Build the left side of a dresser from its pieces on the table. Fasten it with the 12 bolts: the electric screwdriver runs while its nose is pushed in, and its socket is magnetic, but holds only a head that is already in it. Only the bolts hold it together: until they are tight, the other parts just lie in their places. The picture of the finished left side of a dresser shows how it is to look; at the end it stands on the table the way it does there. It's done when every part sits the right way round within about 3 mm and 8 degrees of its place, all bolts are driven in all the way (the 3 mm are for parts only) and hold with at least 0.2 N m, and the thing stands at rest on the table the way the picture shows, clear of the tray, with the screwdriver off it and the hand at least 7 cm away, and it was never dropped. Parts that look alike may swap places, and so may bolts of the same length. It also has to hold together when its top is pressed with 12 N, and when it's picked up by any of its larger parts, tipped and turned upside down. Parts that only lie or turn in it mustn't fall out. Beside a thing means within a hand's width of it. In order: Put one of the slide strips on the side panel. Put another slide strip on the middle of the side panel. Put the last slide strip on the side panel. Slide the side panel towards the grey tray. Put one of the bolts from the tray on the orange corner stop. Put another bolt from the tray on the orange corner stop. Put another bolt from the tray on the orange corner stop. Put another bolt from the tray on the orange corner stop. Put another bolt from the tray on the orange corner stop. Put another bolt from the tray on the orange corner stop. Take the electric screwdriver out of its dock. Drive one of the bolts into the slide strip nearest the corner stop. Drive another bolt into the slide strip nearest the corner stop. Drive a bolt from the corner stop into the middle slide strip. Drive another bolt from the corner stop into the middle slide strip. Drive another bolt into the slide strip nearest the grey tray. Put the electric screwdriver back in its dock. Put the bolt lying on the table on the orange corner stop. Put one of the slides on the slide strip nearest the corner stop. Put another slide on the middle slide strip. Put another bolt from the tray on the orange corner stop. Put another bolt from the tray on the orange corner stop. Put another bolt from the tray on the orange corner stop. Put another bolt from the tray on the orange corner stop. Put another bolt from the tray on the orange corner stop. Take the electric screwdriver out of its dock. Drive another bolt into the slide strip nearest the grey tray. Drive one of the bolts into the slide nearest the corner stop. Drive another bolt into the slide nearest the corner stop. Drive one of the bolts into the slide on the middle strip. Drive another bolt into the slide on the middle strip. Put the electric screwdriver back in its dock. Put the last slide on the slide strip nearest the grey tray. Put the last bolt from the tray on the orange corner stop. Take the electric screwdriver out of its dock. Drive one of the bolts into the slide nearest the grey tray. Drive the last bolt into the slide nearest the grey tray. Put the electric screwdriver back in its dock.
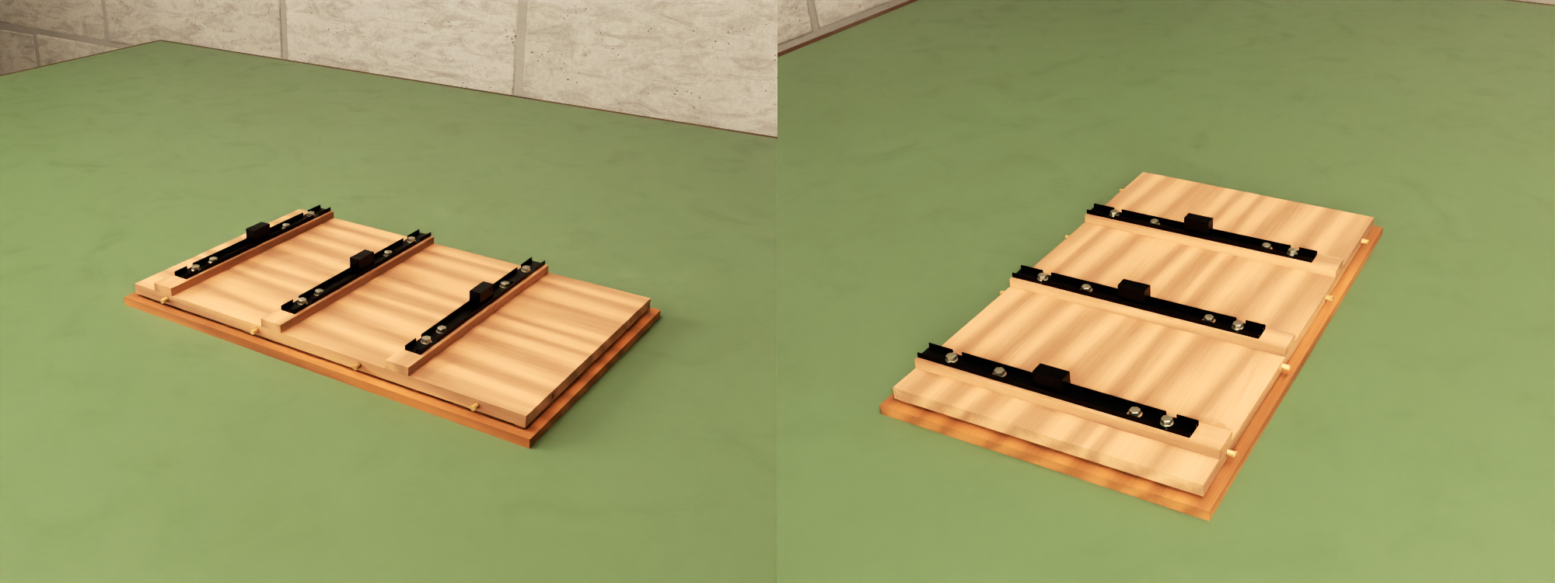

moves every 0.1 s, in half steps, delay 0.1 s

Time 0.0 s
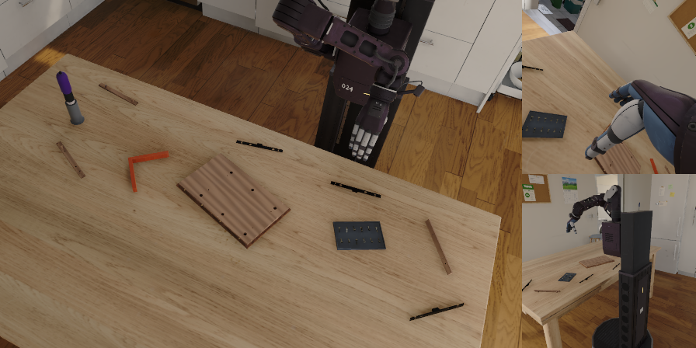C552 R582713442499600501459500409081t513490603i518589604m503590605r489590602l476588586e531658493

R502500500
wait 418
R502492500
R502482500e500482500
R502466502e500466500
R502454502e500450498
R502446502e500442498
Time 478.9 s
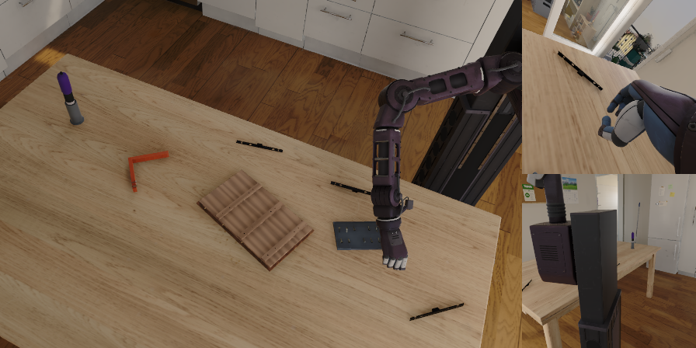C552 R611786397503599485526485405002t515529591i515550592m505536562r492534555l482533550e607709479

hold
hold
hold
hold
hold
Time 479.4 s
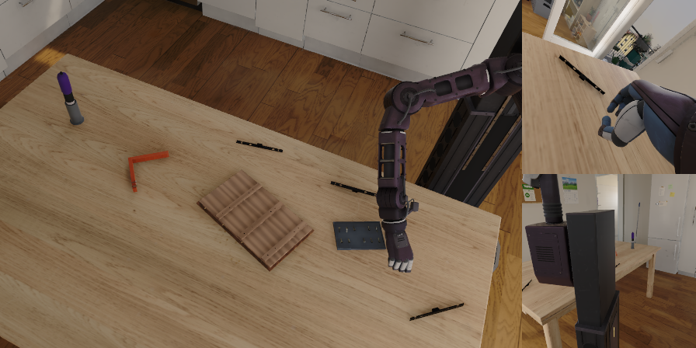C552 R613787396503599485526485405002t515529591i515550592m505536562r492534555l482533550e609709478

hold
hold
hold
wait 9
R500498506498506498500
R495500516498516494500
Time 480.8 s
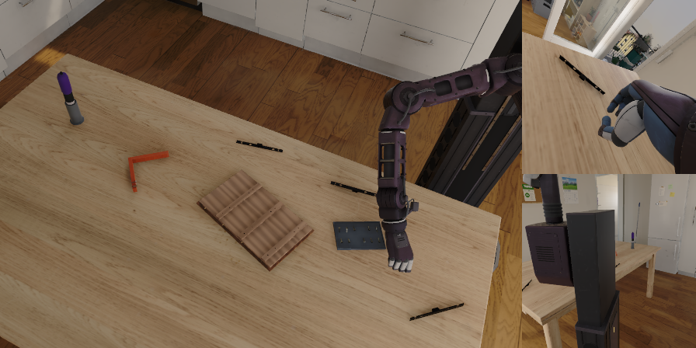C552 R613787396503599485525485405002t515529591i515550592m505536562r492534555l482533550e609709478

R488502527497530488500
R483502537495542484500
R479502543493552481500
R476504548495556482500
R476504550497560484500
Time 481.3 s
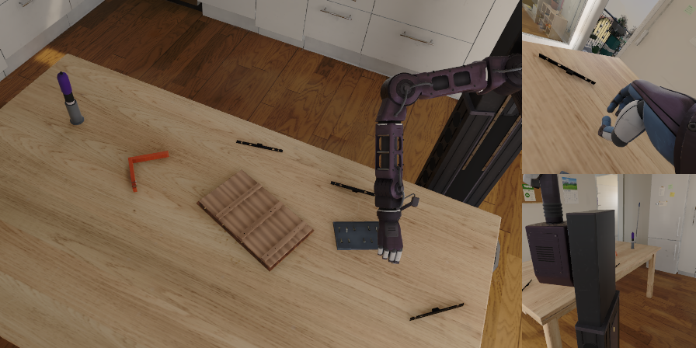C552 R609787404509597479493480402002t515529591i515550592m505536562r492534555l482533550e608707485

R476504550499562486500
R476504546503562488500
R476506548507562490500
R476506548510562495500
R476506546516562497500
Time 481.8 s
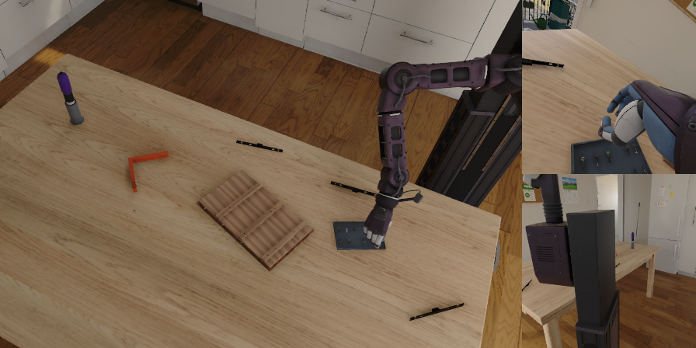C552 R603789415508597476443484419002t515529591i515550592m505536562r492534555l482533550e607703492

R479504543520560500500
R481504539524556500500
R483504535526550500500
R486506529528544500500
R489514519524534500500
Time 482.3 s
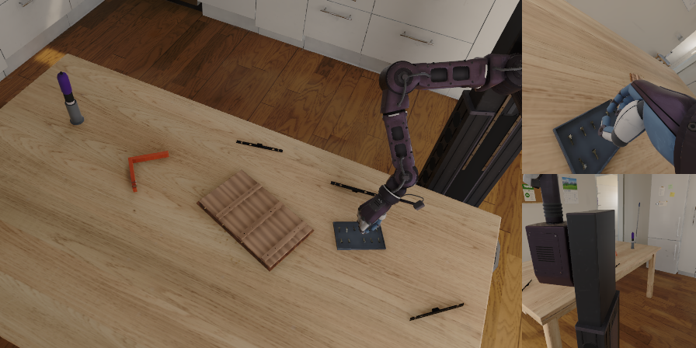C552 R597790426501600492412497452002t515529591i515550592m505536562r492534555l482533550e607703492

R493530510516520501500
R496540502
R498538500e506514470
R500528500500500500500
R502512498
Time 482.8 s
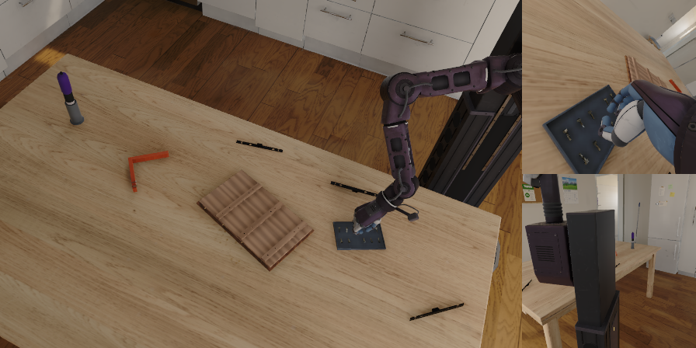C552 R595798428500600501407501464002t515529591i515550592m505536562r492534555l482533550e608707486

hold
hold
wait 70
R504504494500502500500
R507514486
R507520483500502502500
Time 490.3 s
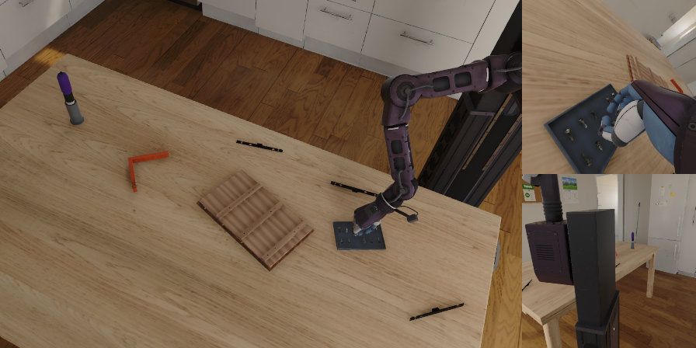C552 R596799428500600501407501464002t515529591i515550592m505536562r492534555l482533550e608708484

R507522486500502502500
R507520490
R504516496
R502510498
hold
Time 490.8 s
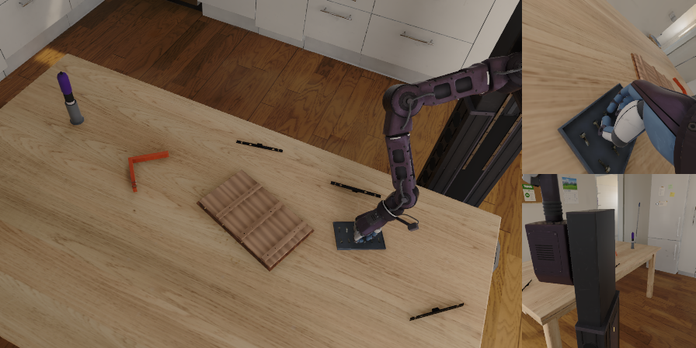C552 R597804425500600501406500465002t515529591i515550592m505536562r492534555l482533550e610711480

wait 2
Rt499500500i500500501
hold
Ri500499501
Rt500504500i500496501
hold
Rt500504500i500495500
Rt500504500i500495500
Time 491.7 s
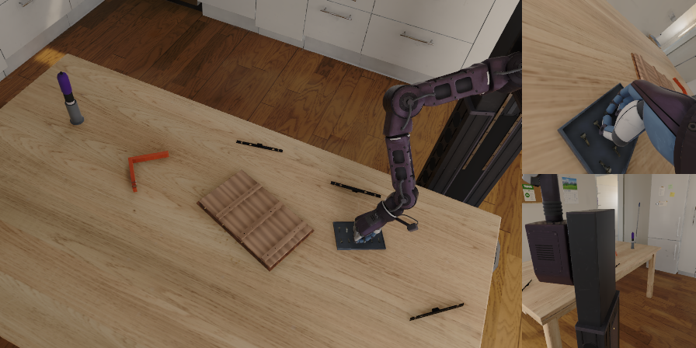C552 R597804425500600501406500465000t514532590i515547592m505536562r492534555l482533550e610712479

hold
Rt500500499i500499500
Rt501502498i501497498m500500499r500500499l500500499
Rt501504497i501495497m500500497r500500497l500500498
Rt501505497l501500498
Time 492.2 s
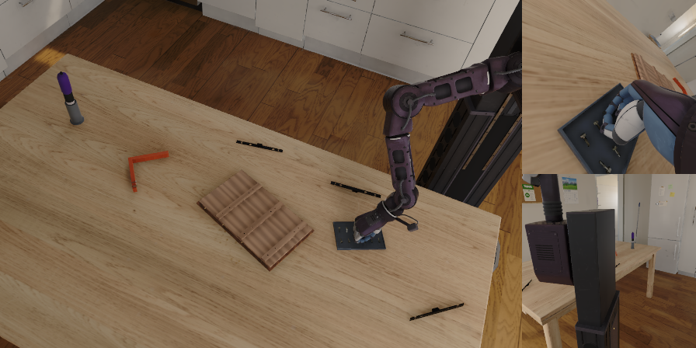C552 R597804425500600501406500465000t514533590i516545591m505536562r492534555l482533550e610712479

Rt501506497i501494497m500500497l501500498
Rt501504498i501496498m500500497r500500498l501500498
Rt501503499i501497498r500500498e499510510
Rr500500498l500500498
R502496502m500501499r500501498
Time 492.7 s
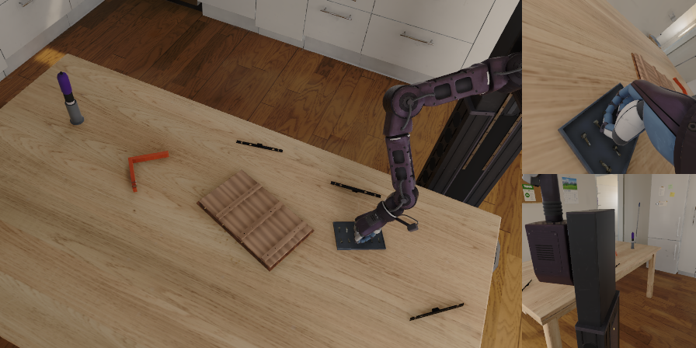C552 R597804425500600501406500465000t514534589i516544591m505536557r492534552l483533547e610712480

R500492500l500501499
R500488500
R502486500i500496498
Rm500500499
hold
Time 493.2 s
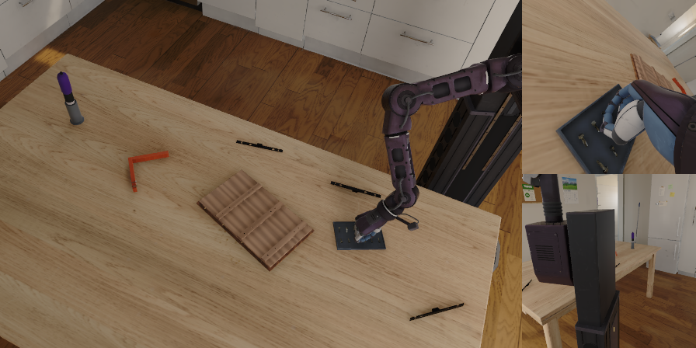C552 R597803425500600501406500465000t515534590i516545591m505537556r492535550l482534545e609712482

Rr499501499l500500499
Rt501504499m500500499
Rm500500498r499501498l500500498
hold
Ri501495497r500501498l500501499
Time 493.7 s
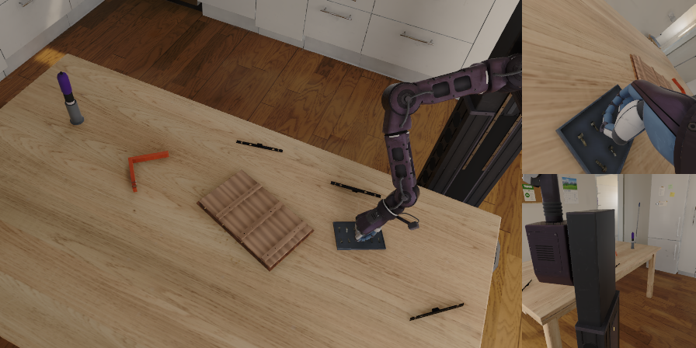C552 R597802425500600501406500465000t515534590i516545591m505537554r491535549l482534544e609712482

Rt500503498m500501499
hold
hold
hold
hold
R502498500
